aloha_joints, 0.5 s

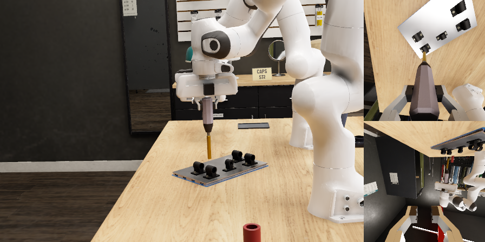R joints -25 19 -7 135 71 90 -155, 505 -406 185, 24 95 -18, -97 24 0, 22. L joints 56 -11 -20 142 -4 48 -36, 427 91 260, 0 -1 -100, -97 -25 0, 33. Camera 285 1830 600, 13 -97 -22, -99 -12 -5
[0.972, -0.194, -0.341, 2.480, -0.075, 0.839, -0.636, 0.41, -0.431, 0.327, -0.122, 2.354, 1.237, 1.568, -2.710, 0.27]

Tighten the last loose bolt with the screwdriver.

[0.993, -0.118, -0.309, 2.530, -0.043, 0.719, -0.608, 0.28, -0.430, 0.325, -0.122, 2.354, 1.237, 1.566, -2.708, 0.27]
